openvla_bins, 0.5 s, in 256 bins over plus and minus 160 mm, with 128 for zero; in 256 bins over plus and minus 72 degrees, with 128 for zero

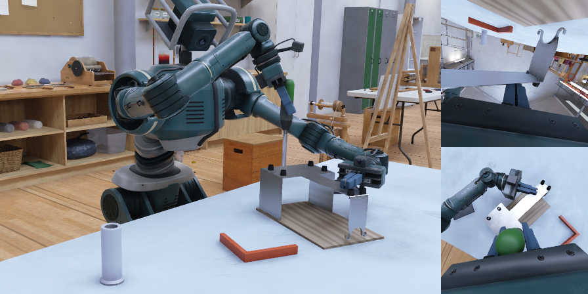R 177 -98 1355, 45 88 14, -9 20 -98, 32. L 303 88 1282, -58 20 -79, 82 14 -56, 2. Base. Camera 465, 2 -98 -20

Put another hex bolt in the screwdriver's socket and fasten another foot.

176 112 82 127 140 130 0 128 128 128 128 128 128 1 128 128 128
